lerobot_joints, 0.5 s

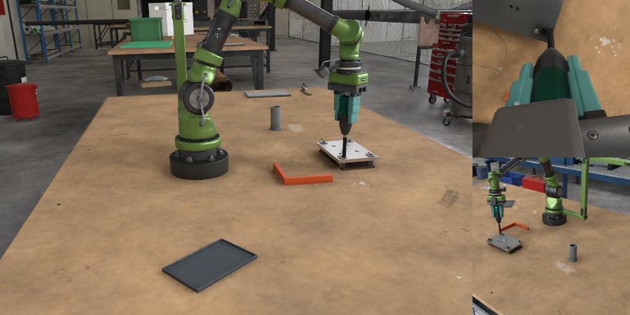R joints -8 20 -25 101 -10 71 -71, 400 -89 914, 1 1 -100, 50 -87 0, 34. Camera -70 -1216 1199, 14 94 -32, 99 -15 -2
{"j1.pos": -7.9, "j2.pos": 20.0, "j3.pos": -25.1, "j4.pos": 101.2, "j5.pos": -9.6, "j6.pos": 71.0, "j7.pos": -70.6, "grip.pos": 37}

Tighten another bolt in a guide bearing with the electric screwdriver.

{"j1.pos": -7.9, "j2.pos": 20.5, "j3.pos": -25.0, "j4.pos": 101.8, "j5.pos": -9.0, "j6.pos": 69.9, "j7.pos": -70.2, "grip.pos": 0}
